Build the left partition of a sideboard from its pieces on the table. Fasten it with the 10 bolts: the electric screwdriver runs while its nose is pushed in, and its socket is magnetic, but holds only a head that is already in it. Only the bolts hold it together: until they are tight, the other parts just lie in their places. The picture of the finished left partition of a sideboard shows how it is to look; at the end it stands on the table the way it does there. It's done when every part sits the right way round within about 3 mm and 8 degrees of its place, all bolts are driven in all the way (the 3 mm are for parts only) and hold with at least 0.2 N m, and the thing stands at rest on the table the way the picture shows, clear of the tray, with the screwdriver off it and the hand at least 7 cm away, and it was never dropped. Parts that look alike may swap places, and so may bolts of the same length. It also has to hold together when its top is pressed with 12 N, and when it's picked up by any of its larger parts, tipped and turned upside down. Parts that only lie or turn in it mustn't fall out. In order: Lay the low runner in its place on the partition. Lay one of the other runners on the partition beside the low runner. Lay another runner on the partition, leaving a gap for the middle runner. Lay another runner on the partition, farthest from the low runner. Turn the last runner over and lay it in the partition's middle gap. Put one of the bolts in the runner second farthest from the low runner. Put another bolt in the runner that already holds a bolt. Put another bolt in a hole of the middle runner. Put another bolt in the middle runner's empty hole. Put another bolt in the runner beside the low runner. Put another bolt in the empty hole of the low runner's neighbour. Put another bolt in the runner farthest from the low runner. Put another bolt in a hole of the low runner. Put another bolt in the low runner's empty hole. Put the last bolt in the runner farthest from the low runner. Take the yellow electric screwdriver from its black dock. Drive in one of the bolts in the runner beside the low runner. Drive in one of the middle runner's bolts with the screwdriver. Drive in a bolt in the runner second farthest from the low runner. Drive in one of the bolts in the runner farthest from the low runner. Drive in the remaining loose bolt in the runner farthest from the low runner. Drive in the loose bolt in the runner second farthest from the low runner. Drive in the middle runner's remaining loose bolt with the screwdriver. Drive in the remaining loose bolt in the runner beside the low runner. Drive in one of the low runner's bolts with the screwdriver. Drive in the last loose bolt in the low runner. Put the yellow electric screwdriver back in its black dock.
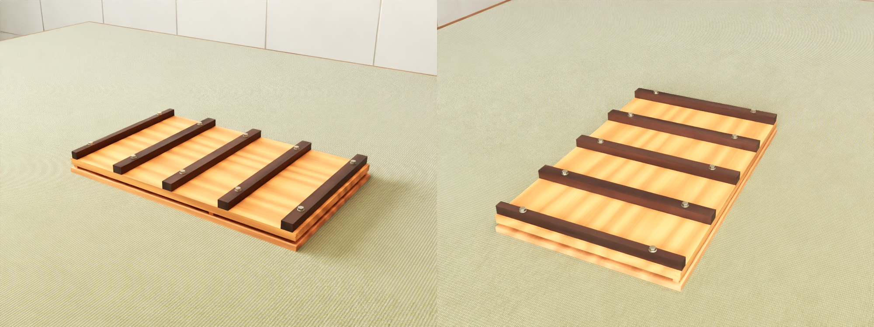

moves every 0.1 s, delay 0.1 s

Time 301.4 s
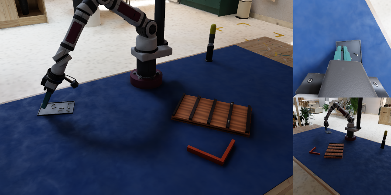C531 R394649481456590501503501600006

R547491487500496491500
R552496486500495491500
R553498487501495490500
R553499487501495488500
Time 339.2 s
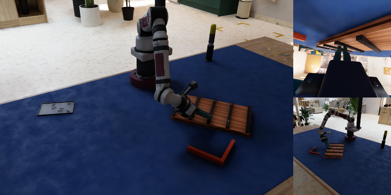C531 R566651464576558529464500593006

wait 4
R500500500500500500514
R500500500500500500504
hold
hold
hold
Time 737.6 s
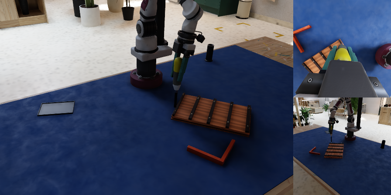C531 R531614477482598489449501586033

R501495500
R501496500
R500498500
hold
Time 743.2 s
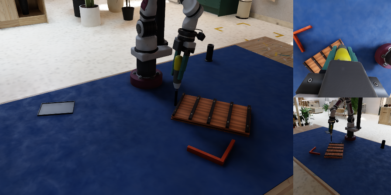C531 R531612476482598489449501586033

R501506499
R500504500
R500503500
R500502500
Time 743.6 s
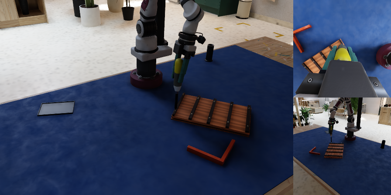C531 R531615476482598489449501586033

R500502500
hold
hold
R500500500
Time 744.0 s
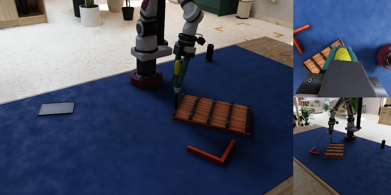C531 R531616476482598489449501586033

R500501500
R500501500
R500501500
R500502500
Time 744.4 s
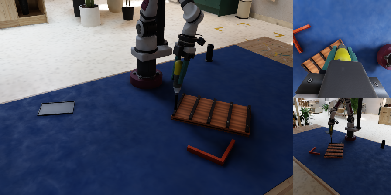C531 R531617476482598489449500586033

hold
hold
R500502500
hold
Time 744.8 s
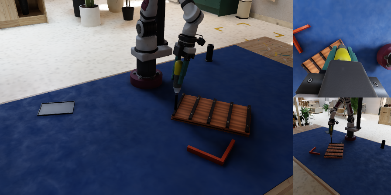C531 R531617476482598489449500586033

hold
R500502500
hold
hold
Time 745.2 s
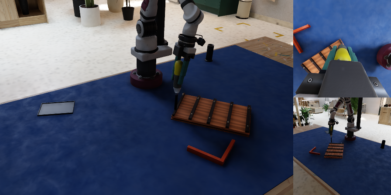C531 R531617476482598489449500586033

R500503500
hold
R500502500
hold
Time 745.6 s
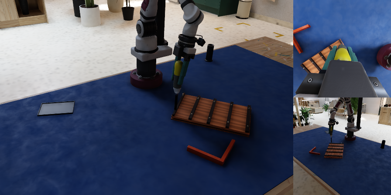C531 R531617476482598489449500586033

hold
hold
hold
R500502500
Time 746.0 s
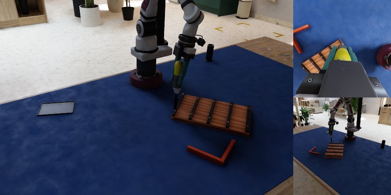C531 R531617476482598489449500586033

hold
hold
hold
hold
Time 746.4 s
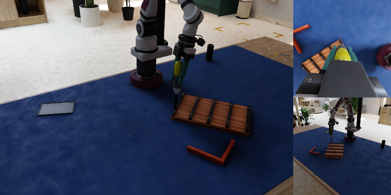C531 R531617476482598489449500586033

hold
hold
R500503500
hold
R500503499
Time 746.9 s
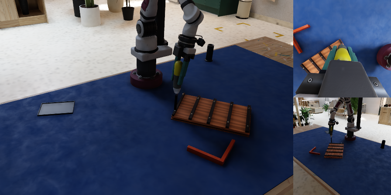C531 R531618476482598489449500586033

hold
R500503500
R500504500
hold
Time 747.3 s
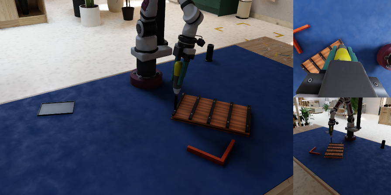C531 R531618476482598489449500586033

hold
hold
hold
R500504500
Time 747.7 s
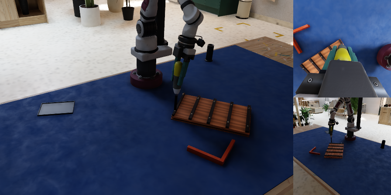C531 R531618476482598489449500586033

hold
hold
hold
hold
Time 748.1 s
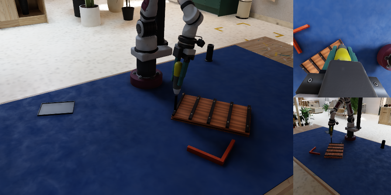C531 R531618476482598489449500586033

hold
R500504500
hold
hold
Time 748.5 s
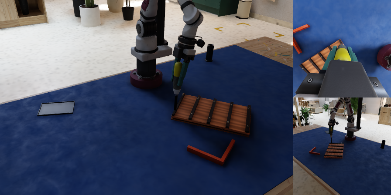C531 R531619476482598489449500586033

hold
hold
hold
hold
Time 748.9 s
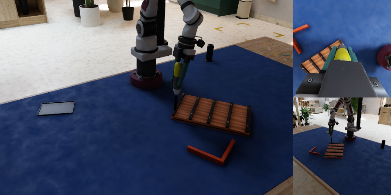C531 R531619476482598489449500586033

hold
R500504499
hold
hold
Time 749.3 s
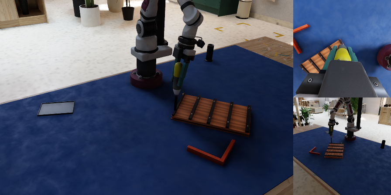C531 R531619476482598489449500586033

hold
hold
R500503500
hold
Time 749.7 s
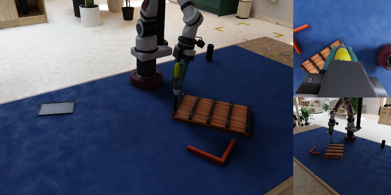C531 R531619476482598489449500586033

hold
hold
R500504500
hold
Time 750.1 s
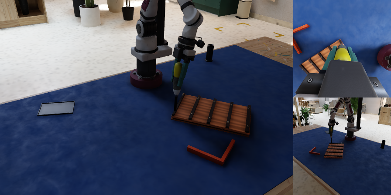C531 R531619476482598489449500586033

R501503499
R501503500500502499500
hold
hold
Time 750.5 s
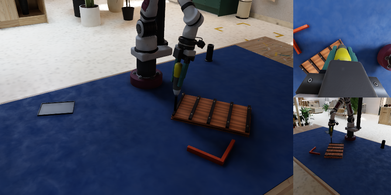C531 R531619476481598489450500586033

R500504500
hold
hold
hold
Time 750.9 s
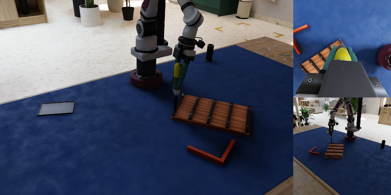C531 R531619476481598489450500587033

hold
hold
hold
hold
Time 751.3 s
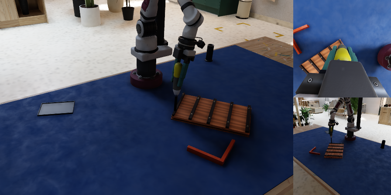C531 R531619476481598489450500587033

hold
hold
hold
hold
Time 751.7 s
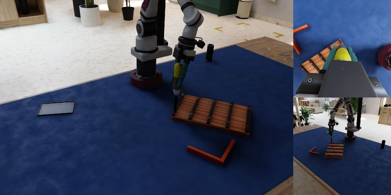C531 R531619476481598489450500587033

R500503500500499499500
R501502500500496499500
R501492500500496499500
R501475500
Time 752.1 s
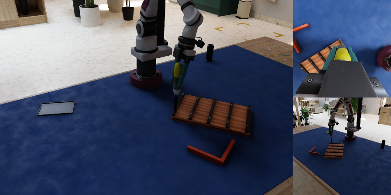C531 R531619476482598489447500585033

R501473500
R500487500
hold
hold
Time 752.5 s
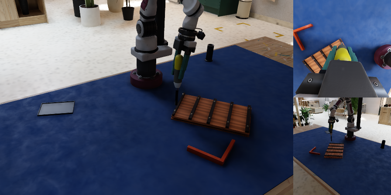C531 R531611476483598489446500584033

hold
hold
hold
hold
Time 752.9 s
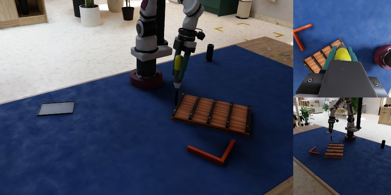C531 R531611476483598489446500584033

hold
hold
hold
hold
